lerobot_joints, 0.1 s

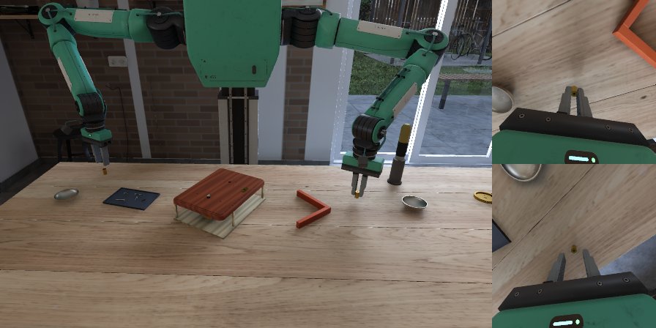R joints 43 98 -93 128 -122 49 -108, 261 -480 56, 1 0 -100, -50 -86 0, 35. L joints 65 73 -102 114 66 -60 18, 415 405 32, -1 0 -100, -50 -87 0, 11. Torso joints 693. Base. Camera 1284 92 537, -90 -4 -43, -4 100 -1
{"right_j1.pos": 42.8, "right_j2.pos": 97.7, "right_j3.pos": -93.0, "right_j4.pos": 128.0, "right_j5.pos": -121.7, "right_j6.pos": 48.5, "right_j7.pos": -107.5, "right_grip.pos": 32, "left_j1.pos": 64.6, "left_j2.pos": 73.4, "left_j3.pos": -102.4, "left_j4.pos": 113.9, "left_j5.pos": 66.1, "left_j6.pos": -60.3, "left_j7.pos": 17.7, "left_grip.pos": 10, "t1.pos": 692.5, "forward.pos": 0.0, "left.pos": 0.0, "turn_left.pos": 0.0}

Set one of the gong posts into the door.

{"right_j1.pos": 42.8, "right_j2.pos": 97.7, "right_j3.pos": -93.0, "right_j4.pos": 128.0, "right_j5.pos": -121.7, "right_j6.pos": 48.5, "right_j7.pos": -107.5, "right_grip.pos": 32, "left_j1.pos": 66.9, "left_j2.pos": 73.2, "left_j3.pos": -100.2, "left_j4.pos": 116.9, "left_j5.pos": 67.9, "left_j6.pos": -64.9, "left_j7.pos": 20.3, "left_grip.pos": 0, "t1.pos": 692.5, "forward.pos": 0.0, "left.pos": 0.2, "turn_left.pos": 0.0}
